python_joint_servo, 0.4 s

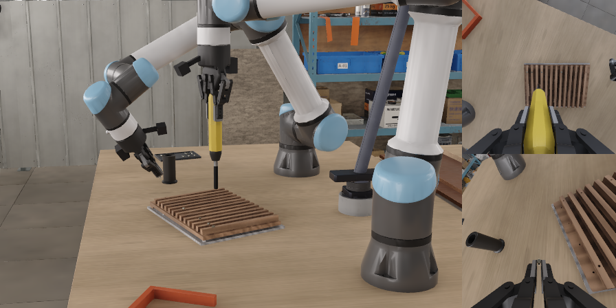R joints 18 33 85 80 100 20, 524 -178 93, -50 -35 -79, -12 93 -34, 6. L joints 28 -6 103 97 91 50, 390 92 297, 0 0 -100, 36 -93 0, 29. Camera 569 1569 539, -14 -96 -23, -99 15 0
right.servo_j([0.308, 0.568, 1.475, 1.400, 1.752, 0.342])
right.gripper.move(0.006)
left.servo_j([0.495, -0.106, 1.802, 1.700, 1.581, 0.864])
left.gripper.move(0.029)

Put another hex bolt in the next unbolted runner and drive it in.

right.servo_j([0.406, 0.707, 1.248, 1.191, 1.584, 0.138])
left.servo_j([0.493, -0.106, 1.800, 1.697, 1.579, 0.863])
left.gripper.move(0.019)
